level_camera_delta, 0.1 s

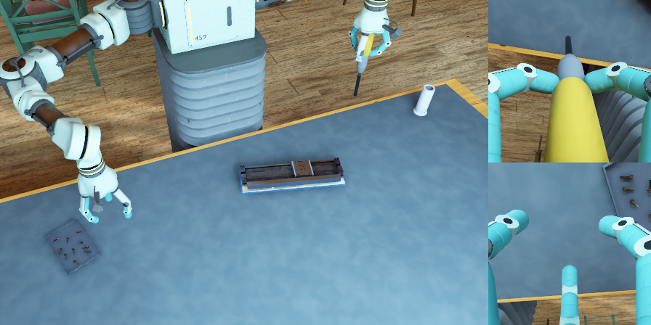R -351 873 651, 0 100 0, -96 1 27, 72, tips 0 -52 151, 35 20 151, -34 20 151. L 345 682 1056, 0 100 0, -49 0 -87, 24, tips 0 23 132, 17 -9 132, -16 -9 132. Base. Camera 986, 0 73 68, 100 0 0

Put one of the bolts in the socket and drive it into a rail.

R453513480500550500490t500505499i496498497m504498497 L500499500500500500486t500485491i480513482m518511485 B500500500
